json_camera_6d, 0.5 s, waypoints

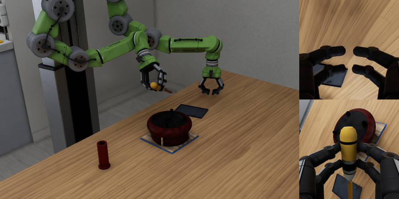R 33 -60 1719, 35 88 -34, -82 46 35, 22, tips 19 -19 145, 18 19 145, -18 19 145, -18 -19 145. L 310 -29 1946, 2 93 36, 97 7 -23, 11, tips 18 14 130, 18 -14 130, -18 -13 130, -18 13 130. Base. Camera 883, -4 -90 -43
{"right": {"position": [0.033, -0.060, 1.719], "rotation": [-0.463, -0.155, -0.873, -0.816, 0.459, 0.352], "gripper": 0.022, "thumb": [0.019, -0.019, 0.145], "index": [0.018, 0.019, 0.145], "middle": [-0.018, 0.019, 0.145], "ring": [-0.018, -0.019, 0.145]}, "left": {"position": [0.310, -0.029, 1.946], "rotation": [0.244, -0.351, 0.904, 0.970, 0.069, -0.235], "gripper": 0.011, "thumb": [0.018, 0.014, 0.130], "index": [0.018, -0.014, 0.130], "middle": [-0.018, -0.013, 0.130], "ring": [-0.018, 0.013, 0.130]}, "base": [0.000, 0.000, 0.000]}

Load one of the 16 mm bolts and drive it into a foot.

{"right": {"position": [0.048, -0.102, 1.674], "rotation": [-0.254, -0.552, -0.794, -0.875, 0.481, -0.054], "gripper": 0.007, "thumb": [0.019, 0.008, 0.132], "index": [0.019, -0.020, 0.122], "middle": [-0.017, -0.021, 0.121], "ring": [-0.017, 0.021, 0.121]}, "left": {"position": [0.309, -0.028, 1.945], "rotation": [0.240, -0.352, 0.905, 0.971, 0.066, -0.232], "gripper": 0.011, "thumb": [0.018, 0.013, 0.130], "index": [0.018, -0.013, 0.130], "middle": [-0.018, -0.013, 0.130], "ring": [-0.018, 0.013, 0.130]}, "base": [0.000, 0.000, 0.000]}
